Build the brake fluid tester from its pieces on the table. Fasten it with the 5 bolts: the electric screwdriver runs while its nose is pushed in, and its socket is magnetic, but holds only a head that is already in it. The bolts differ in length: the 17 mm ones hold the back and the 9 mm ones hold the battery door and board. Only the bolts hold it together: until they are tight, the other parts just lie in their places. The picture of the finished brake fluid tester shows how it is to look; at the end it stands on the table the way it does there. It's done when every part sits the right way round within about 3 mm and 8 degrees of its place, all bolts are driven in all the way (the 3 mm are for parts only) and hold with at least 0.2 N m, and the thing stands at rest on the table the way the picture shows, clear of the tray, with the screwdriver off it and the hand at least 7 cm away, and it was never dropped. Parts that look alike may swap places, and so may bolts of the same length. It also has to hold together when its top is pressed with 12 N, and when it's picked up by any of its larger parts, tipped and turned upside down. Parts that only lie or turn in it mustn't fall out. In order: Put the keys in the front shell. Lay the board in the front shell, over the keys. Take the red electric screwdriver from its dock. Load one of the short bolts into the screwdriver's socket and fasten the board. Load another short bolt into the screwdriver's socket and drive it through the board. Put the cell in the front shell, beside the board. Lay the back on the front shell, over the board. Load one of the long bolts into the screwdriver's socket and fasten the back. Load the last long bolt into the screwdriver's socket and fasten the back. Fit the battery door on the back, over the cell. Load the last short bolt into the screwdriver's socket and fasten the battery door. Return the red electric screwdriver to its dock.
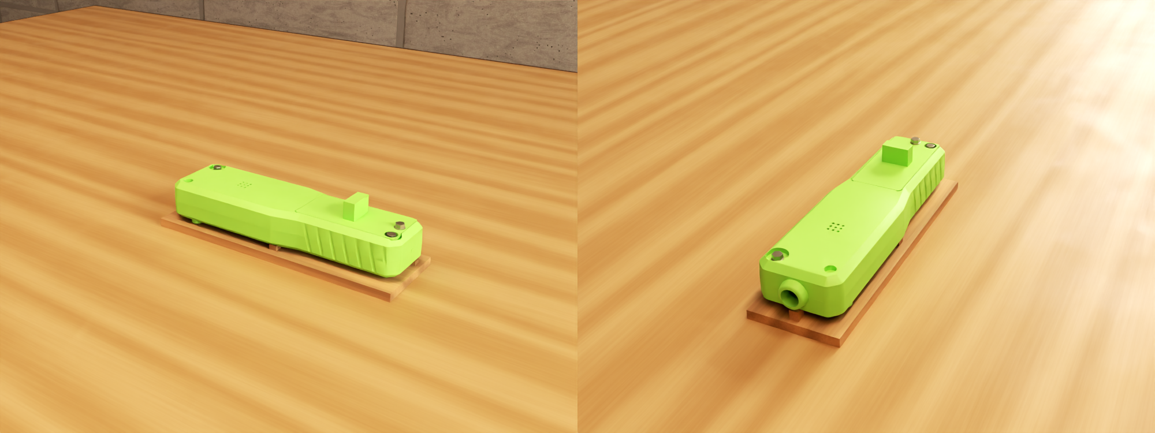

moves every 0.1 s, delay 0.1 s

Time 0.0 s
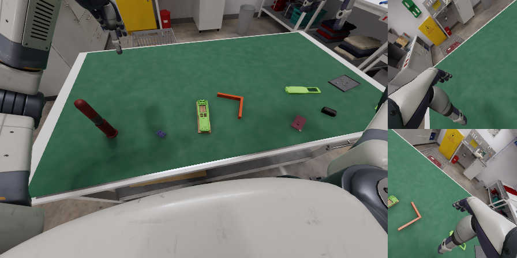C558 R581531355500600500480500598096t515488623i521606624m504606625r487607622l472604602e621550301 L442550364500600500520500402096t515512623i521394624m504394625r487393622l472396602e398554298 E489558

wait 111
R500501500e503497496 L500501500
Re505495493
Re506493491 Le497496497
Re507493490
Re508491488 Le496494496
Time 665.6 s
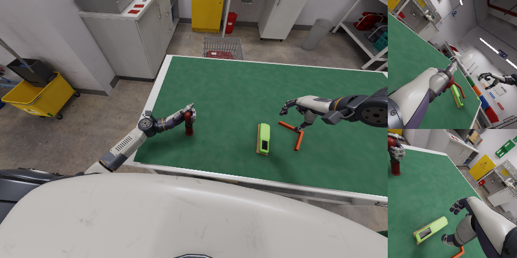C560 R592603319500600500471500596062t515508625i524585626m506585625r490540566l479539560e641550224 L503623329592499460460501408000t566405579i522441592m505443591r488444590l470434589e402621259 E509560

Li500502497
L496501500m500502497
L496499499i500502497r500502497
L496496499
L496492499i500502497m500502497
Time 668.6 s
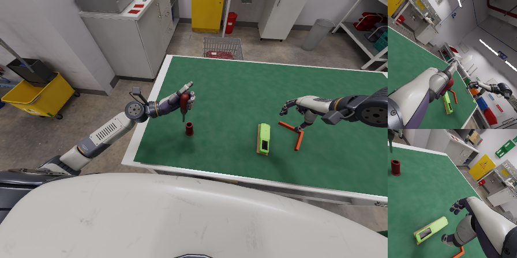C560 R593603319500600500471500596062t515508625i524585626m506585625r490540566l479539560e642550224 L503594329592500461461500408000t568406579i522449589m505453586r488454583l469441583e389609270 E509560

Lr500501497l500501499
Lm500501496r500501497
Lm500501496r500501497
Li500502495r500501497l501501499
Lm500501496
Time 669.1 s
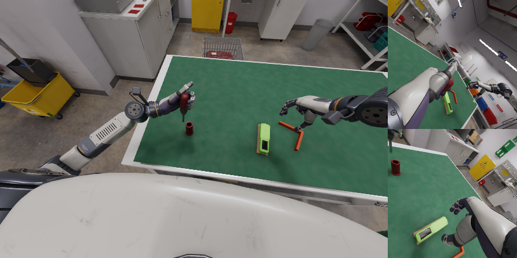C560 R593603319500600500471500596062t515508625i524585626m506585625r490540566l479539560e642550224 L503594329592500461461500408000t568406579i522450588m505454585r489455583l470442583e389609269 E509560

Lr500501497
Lm500501496l500501499
Lr500501497
Ll500501499
Lm500501495r500501497l500501499
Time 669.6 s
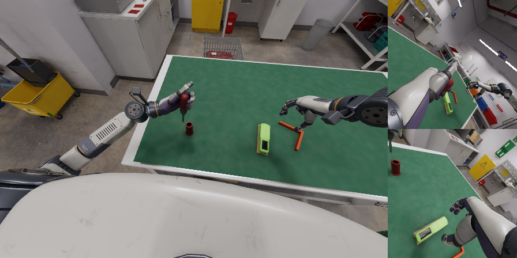C560 R592603319500600500471500596062t515508625i524585626m506585625r490540566l479539560e642550224 L503594329592500461461500408000t568406579i522451588m505455585r489456582l470443582e389609269 E509560

hold
Li500502495r500501497l500501499
hold
Lr500501497l500501499
Lm500501495
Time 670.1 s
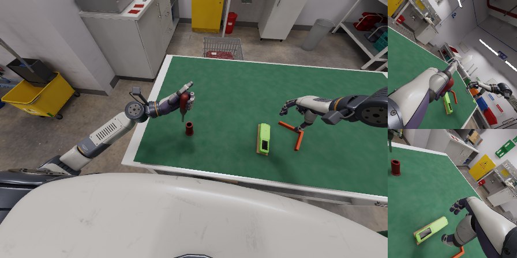C560 R592603319500600500471500596062t515508625i524585626m506585625r490540566l479539560e642550224 L503594329592500461461500408000t568406579i522452588m505456584r489457581l470444582e389609269 E509560

Lr500501497
Ll500501499
Lr500501497
hold
hold
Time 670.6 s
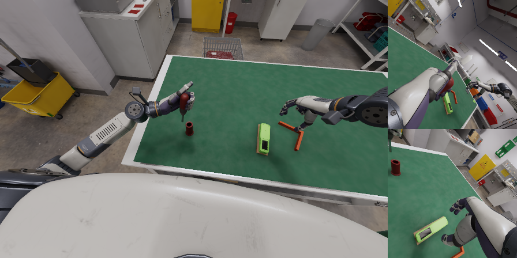C560 R593603319500600500471500596062t515508625i524585626m506585625r490540566l479539560e642550224 L503594329592500461461500408000t568406579i522452588m505457584r489458581l470445582e389609269 E509560

Lr500501497
hold
Li500501495l501501499
Lm500501495
hold
Li500501495r500501497l500501499
hold
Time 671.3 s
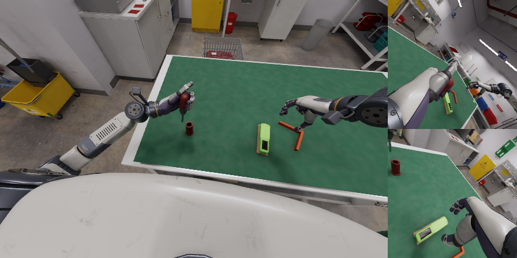C560 R592603319500600500471500596062t515508625i524585626m506585625r490540566l479539560e642550224 L503594329592500461461500408000t568406579i521453588m505457583r489459580l471446581e389609269 E509560

Lr500501497
Li500501495l500501499
hold
Lm500500495r500501497
Ll500501499
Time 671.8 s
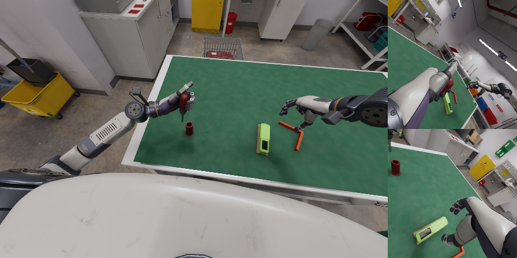C560 R593603319500600500471500596062t515508625i524585626m506585625r490540566l479539560e642550224 L503594329592500461461500408000t568406579i521453588m505458583r489460580l470446581e389609269 E509560

Lr500501496
hold
Ll500501499
Lm501500495
hold
hold
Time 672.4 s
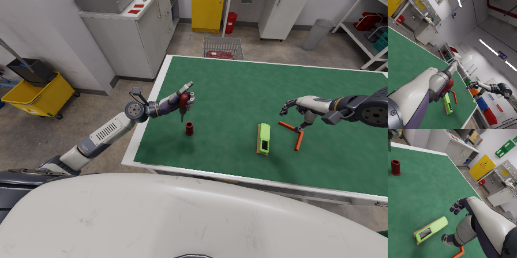C560 R593603319500600500471500596062t515508625i524585626m506585625r490540566l479539560e642550224 L503594329592500461461500408000t568406579i521453587m505458583r489460579l470447581e389609269 E509560

Lm500500495
Li500501495
hold
hold
Li500501494
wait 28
L500496499
L500490499
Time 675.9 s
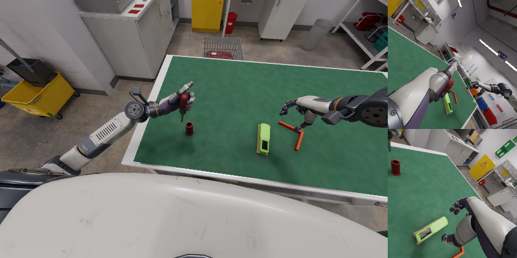C560 R593603319500600500471500596062t515508625i524585626m506585625r490540566l479539560e642550224 L503594329592500461461500408000t568405579i521454587m505459583r489460579l470448581e389609269 E509560

L500484499
L500481500m500500495e491486511
L500483500
L500487500
L500493500
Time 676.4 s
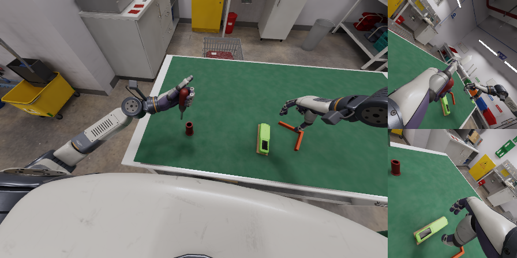C560 R593603319500600500471500596062t515508625i524585626m506585625r490540566l479539560e642550224 L503587329592500461461500408000t568405579i521454587m505459582r489460579l470448581e386604273 E509560

hold
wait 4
B500499500
B500495500
B500490500
B500484500
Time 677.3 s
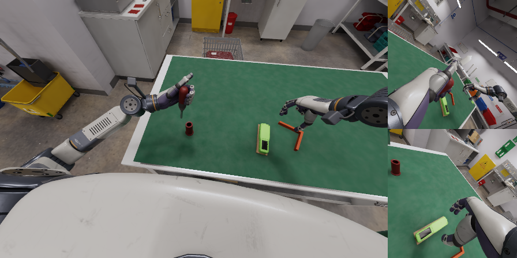C560 R593602319500600500471500596062t515508625i524585626m506585625r490540566l479539560e643550224 L503586329592500461461500408000t568405579i521454587m505459582r489461579l470448581e387603274 E509560

B501479500
B501473500
B500468500
B500463500
B501459500
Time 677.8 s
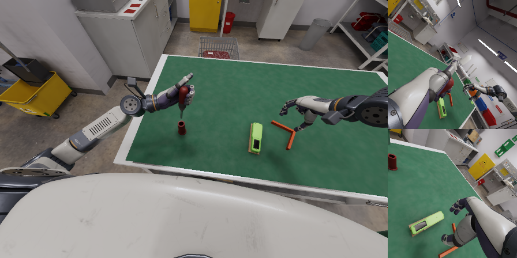C560 R593603319500600500471500596062t515508625i524585626m506585625r490540566l479539560e642550224 L503586329592500461461500408000t568405579i521454587m505459582r489461579l470448581e386603274 E509560

B501454500
B501449499
B501445499
L501499499 B501441500
B501438500
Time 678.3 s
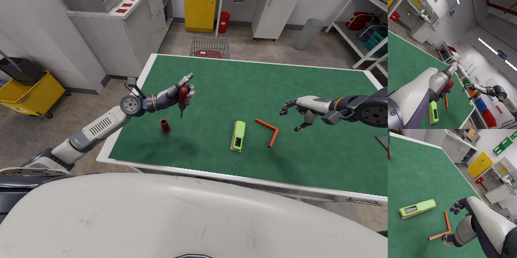C560 R593603319500600500471500596062t515508625i524585626m506585625r490540566l479539560e645550224 L503586329592500461461500408000t568405579i521454587m505459582r489461579l470448581e389603273 E509560

B501435500
B501432500
B501429500
B501428499
B501425499
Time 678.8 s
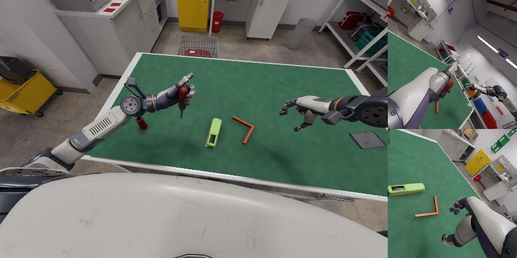C560 R593603319500600500471500596062t515508625i524585626m506585625r490540566l479539560e646550223 L503586329592500461461500408000t568405579i521454587m505459582r489461579l470448581e390603274 E509560

B501425500
B501423500
B502422500
B502423500
Lr500501496 B501423500
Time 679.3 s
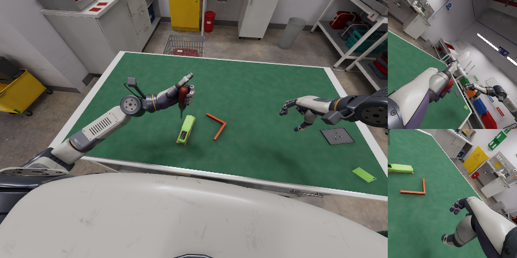C560 R592603319500600500471500596062t515508625i524585626m506585625r490540566l479539560e645550224 L503586329592500461461500408000t568405579i521454587m505459582r489461579l470448581e390603274 E509560

B501424499
B501426499
Lm500500495 B501427500
B502428500
B502430500
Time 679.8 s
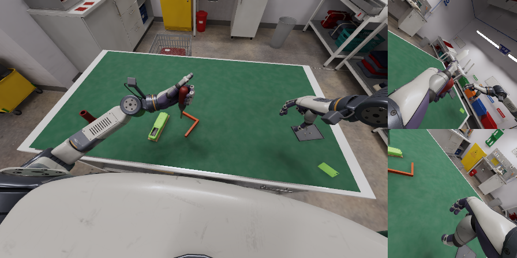C560 R592603319500600500471500596062t515508625i524585626m506585625r490540566l479539560e645550224 L503586329592500461461500408000t568405579i521454587m505459582r489461578l470448581e389603274 E509560

Lm500500494 B501432500
Li501501494 B501435500
B501438499
Ll500501499 B501442499
Li500501494 B501447500
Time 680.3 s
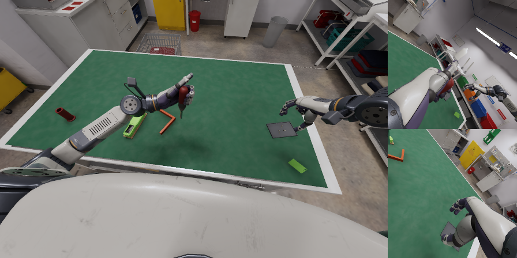C560 R592603319500600500471500596062t515508625i524585626m506585625r490540566l479539560e641550224 L503586329592500461461500408000t568405579i522455587m505460582r489461578l470448581e386603274 E509560

B501451500
B501454500
B501460500
B501465500
B501469500
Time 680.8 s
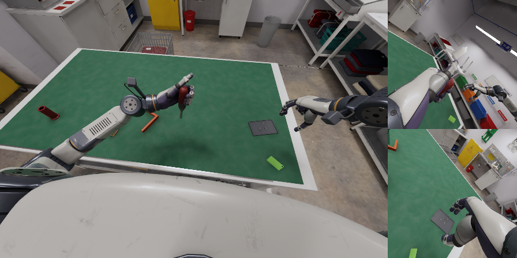C560 R592603319500600500471500596062t515508625i524585626m506585625r490540566l479539560e643550224 L502586329592500461461500408000t568405579i521455587m505460581r489462578l470448581e387603274 E509560

B500474500
B500480500
B501486500
B500491500
hold
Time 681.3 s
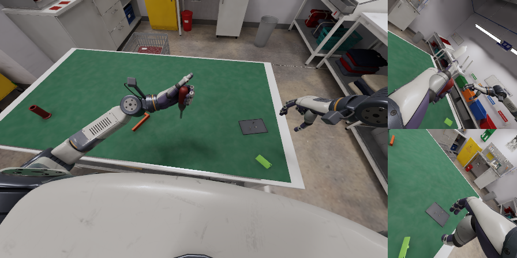C560 R592603319500600500471500596062t515508625i524585626m506585625r490540566l479539560e641550224 L503586329592500461461500408000t568405579i521455587m505460581r489462578l470448581e386603274 E509560

hold
hold
hold
hold
hold
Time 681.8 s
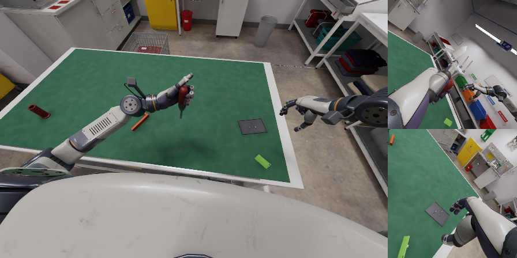C560 R593603319500600500471500596062t515508625i524585626m506585625r490540566l479539560e642550224 L503586329592500461461500408000t568405579i521455587m505460581r489462578l470448581e386603274 E509560

hold
hold
hold
hold
hold
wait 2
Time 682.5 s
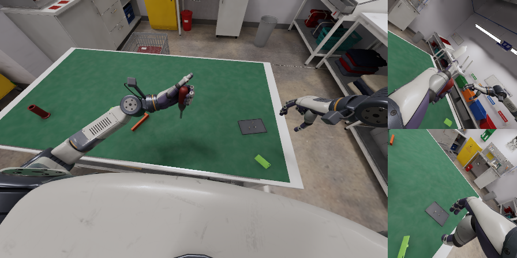C560 R592603319500600500471500596062t515508624i524585626m506585625r490540566l479539560e642550224 L503586329592500461461500408000t568405579i521455587m505460581r489462578l470448581e386603274 E509560

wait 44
Ri500501500
Rt500497500i499505500m499493498
Rt500490501i496511501m499477487
Rt500484500i494515500m499462466
Rt500484498i494514498m500469460
Ri495508498m501485470
Rm501497484
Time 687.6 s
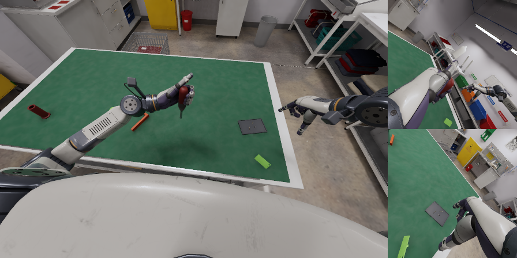C560 R592603319500600500471500596069t515490624i516604624m505544583r490540566l479539560e642550224 L503586329592500461461500408000t568405579i521455587m505460581r489462578l470448581e386603274 E509560

Rm501500492
hold
hold
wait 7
R501500501501500500500t500513502i500486502 L498499500
R503499507503502500500t500516500i500483498 L493497502
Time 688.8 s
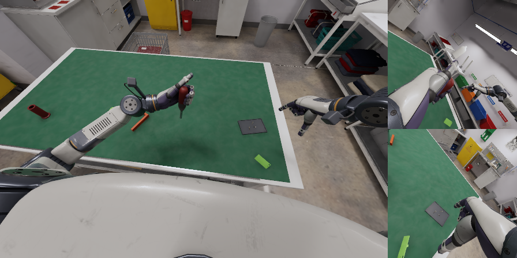C560 R592603319500600500471500596070t515489623i515604624m506544575r490540566l479539560e642550224 L503586329592500461461500408000t568405579i521455587m505460581r489462578l470448581e386603274 E509560

R506497515506503500500t500514497i500486495 L485494504500499501500
R509494527510505500500t500509492i501487484 L473491507501498501500
R512491537514506500500t501511485i501489486 L463489509501498500500
R512489542517505499500t501511486i501490490 L456487509500497500500
R512487543519504499500t501512491i501490497 L453485509500497500500m501500494
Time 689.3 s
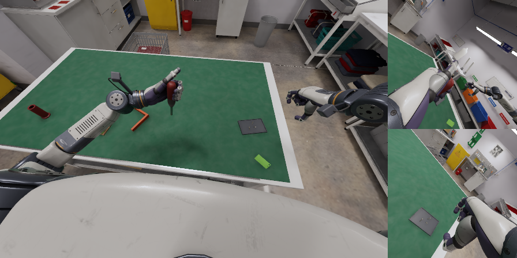C560 R597599335501598520478481596030t516515610i516576608m506544575r490540566l479539560e642551229 L488581333594500465465500406000t568405579i521455587m505460581r489462578l470448581e380599267 E509560

R510485542519504500500t501511496i502489499 L452484509500497500500
R508483541520502501500t501512499i501489500 L452483510500498500500r500500496
R505482540520500501500i501495500 L455485510500498501500e489487486
R502483539520498501500i500497500 L461487509501498500500
R498484535519495501500t500500499 L471491507i500501494r500500496e495493492
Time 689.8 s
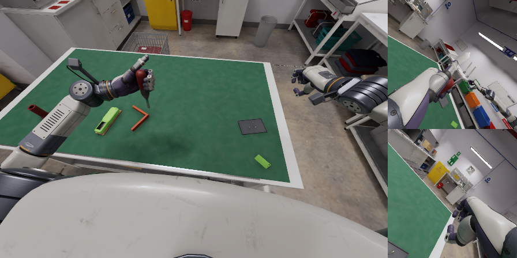C560 R601590357500586551481450584009t517530607i518563608m506544575r490540566l479539560e641555237 L464574338595500469469500405000t568405579i521455586m505461581r489462578l470448581e374593258 E509560

R495486532518493500500t500498498i501494498m500500498r500500499l500500499 L482494504500499500500
R491490529516491500500t500505496i502489495m500500497r500500497l500500497 L492497502m500500494
R487496526514488500500t501511495i502487493m500500497l501500497 Lr500500496
R484503521511485499500t501510497i501493496m500500497r500500497l501501497
R482511515508484497500t500498504i498510505m500500502r500500502l500500502 L500499500r500500496
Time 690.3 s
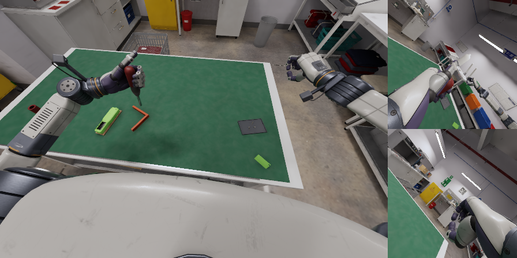C560 R595586372488570571467430563000t518538602i520551602m507544571r490540563l479539556e639563247 L460573339595500470470500405000t568405579i521456586m505461581r489463577l470448580e373592257 E509560

R481519510504483496500t500494503r500500502l500500502 Ll501501499
R481527505500482495500t499494503r500500502 Lr500500496
R483534501496483495500m500500501r500500502l500500501e495493521
R486541498493485494500 Ll500501499
R489546495490487493500l500500501 Lr500500496
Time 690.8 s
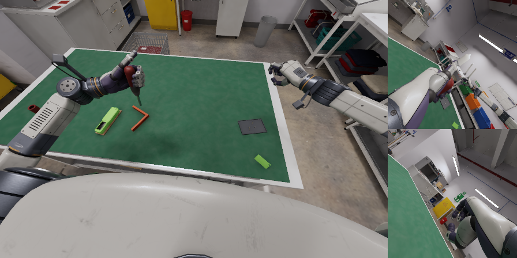C560 R585602374473572564443435551006t517532606i518562608m507544574r490540566l479539559e636561258 L459572339595500470470500405000t568405579i521456586m505461580r489463577l471449580e373592257 E509560

R493546492488488492500
R496547490486490492500
R499547489486492491500 Lm500500494r500500496l500501499
R502546488485493491500 Li500501494
R504545487484495491500
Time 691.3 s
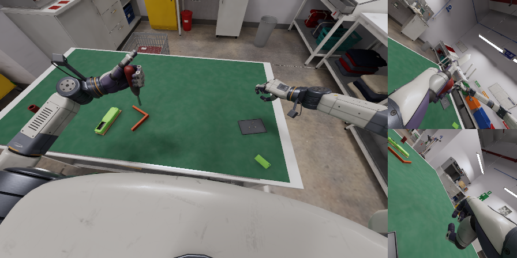C560 R583627368476589540426457552006t517532606i518562608m507544574r490540566l479539559e632557269 L459572339595500470470500405000t568405579i521457586m505462580r489464576l471449580e373592257 E509560

R506544485484496491500 Lr500500496
R508543483484497490500 Li501501494l500501499
R511539483484498490500 Lr500500496
R512535484485499491500 Lm500499494
R509525489489500494500 Li500500493r500500496
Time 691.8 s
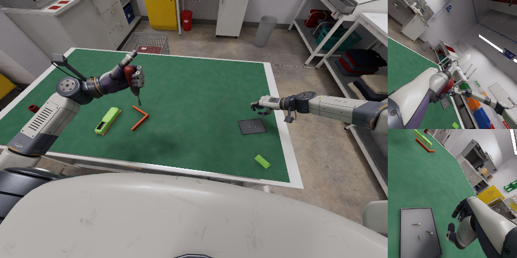C560 R588647360489598515419482556006t517532606i518562608m507544574r490540566l479539559e627555277 L459572339595500470470500405000t568405579i522458586m505463580r489464576l471450580e373592257 E509560

R505517492493500496500e496504505
R502510496497500498500 Lm501499494
R501509498 Lr500500496
R500510500 Ll500501499
R499513500
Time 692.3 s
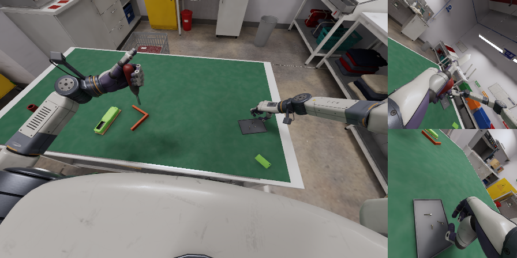C560 R590654357494600506419491558006t517532606i518562608m507544574r490540566l479539559e625556280 L459571339595500470470500405000t568405579i521458585m505463579r489465575l471450579e372591257 E509560

R499510500 Lm500499494
R500507500
R500503500
Lr500500496
hold
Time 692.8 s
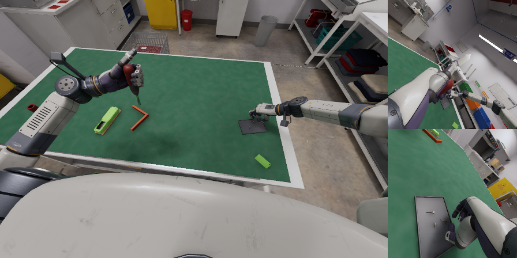C560 R590658357494600506419491557006t517532606i518562608m507544574r490540566l479539559e623560281 L459571339595500470470500405000t567405579i521458585m505463579r489465575l471451579e372591257 E509560

Li501500493
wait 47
R500502499
R499505498
R497508496500501500500
R496510496
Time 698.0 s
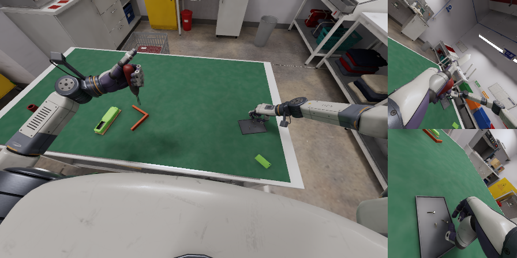C560 R589659356494600506419491558006t517532606i518562608m507544574r490540566l479539559e623561281 L459571339595500470470500405000t567405578i522458585m505463579r489465575l471451579e372591257 E509560

R497511496500501500500
R499510498
R500508499
R500506500
R500505500
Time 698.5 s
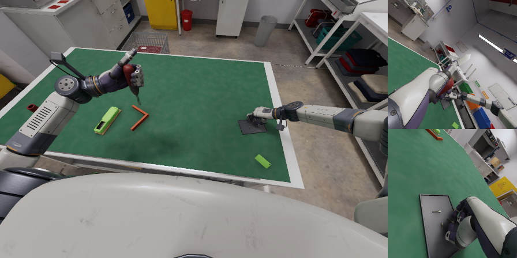C560 R588664355494600506419491559006t517532606i518562608m507544574r490540566l479539559e623564281 L459571339595500470470500405000t567405578i522458585m505463579r489465575l471451579e372591257 E509560

R501504500
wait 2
Rt500499502
hold
Rt500499503
hold
Rt500499502i500499500
Rt500502500i500497499r500500499l500500499
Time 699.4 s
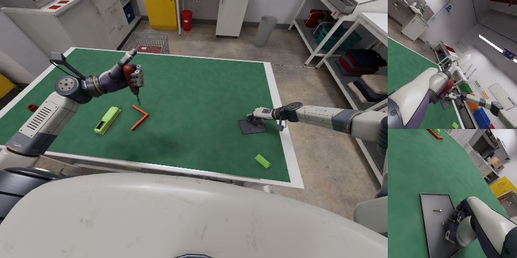C560 R589664356494600506419491559005t518533606i518562608m507544574r490540566l479539559e623564281 L459571339595500470470500405000t567405578i522458585m505463579r489465575l471451579e372591257 E509560

Rt500505498i501494497m500500497r500500497l500500498
Rt501507497i502493496l500500497
Rm500500497r500500497
Rt500497502i499503503m499500502r500500502l500500502
Rt499496504i498504504m499500504
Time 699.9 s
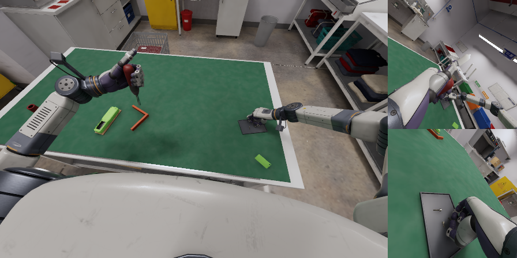C560 R589665355494600506419491559000t518538603i519556605m506544571r490540563l479539557e623564281 L459571339595500470470500405000t567405578i522458585m505463579r489465575l471451579e372591257 E509560

Rt500498502i500500501m500500502l500500502
Rt500502500i500496499m500500498r500501498l500500498
Rt501504498i501494497m500500497r500500497
Rt501504499i501495498m500500497r500500497l501500497
Rm500500497r500500497l501501498
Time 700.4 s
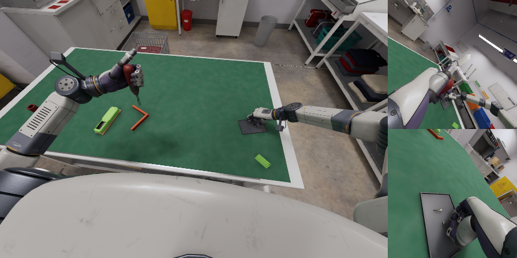C560 R589665355494600506419491559000t518540603i519554605m506543571r490540563l479539557e622565281 L459571339595500470470500405000t567405578i522458585m505463579r489465575l471451579e372591257 E509560

Rt500500501i500499501m500500497r500500497l500501498
Rm500500497r500501497l500500498
Rt500501501l500500499
Ri500498500r500501500
Rm500500501
Rl500500501
Rt500502500
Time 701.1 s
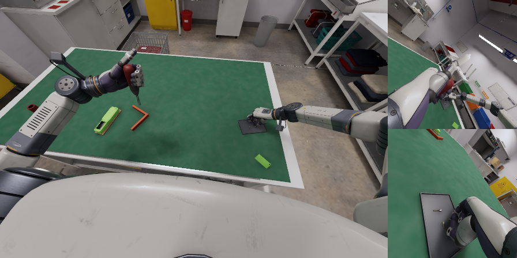C560 R589664355494600506419491559000t518540605i519553607m506543568r490542560l479540555e623564281 L459571339595500470470500405000t567405578i522458585m505463579r489465575l471451579e372591257 E509560

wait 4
R500501499
hold
R500500500
R501499500i500497499
R501497500
R500494500t500502499
R500490500t501503499
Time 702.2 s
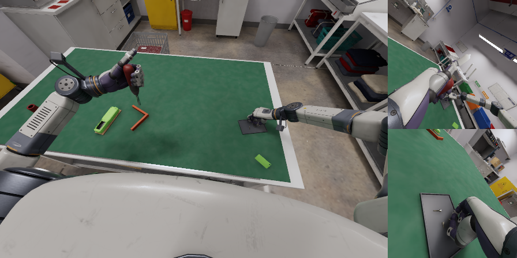C560 R589664355494600506419491558000t518540605i519553607m506543568r490542560l479540555e623563281 L459571339595500470470500405000t567405578i522458585m505463579r489465575l471451579e372591257 E509560

R500487499t501504498i501496498
R500486499m500501499r500500499l500500499
R500488500t500505497i501495497m500501498l500501498
R500492501t500506497i501494497r500501498
Rm500500498r500501498
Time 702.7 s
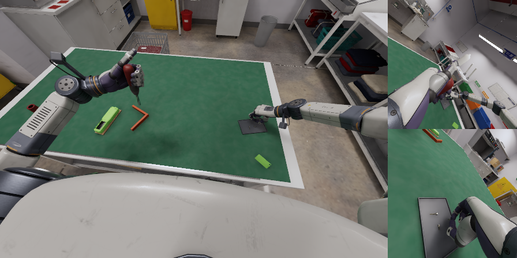C560 R588657355494600506419491559000t518540605i519553607m506544566r490542559l479541553e625559280 L459571339595500470470500405000t567405578i522458585m505463579r489465575l471451579e372591257 E509560

R500499500t501507496i501493496m500500498r500501498l500501499
Rl500501498
Rm500501498r500501498
hold
hold
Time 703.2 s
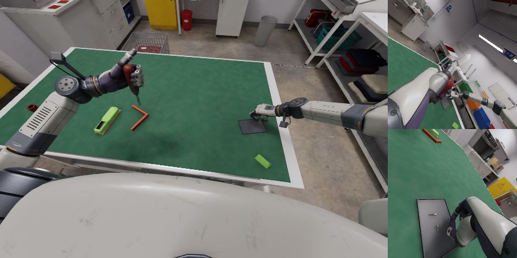C560 R588657355494600506419491559000t518540605i519553607m506545563r490543556l478542551e625558280 L459571339595500470470500405000t567405578i522458585m505463579r489465575l471451579e372591257 E509560

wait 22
R500498499
R500496499
R500493499501498499500
R499491498501496499500
R498488496502495499500
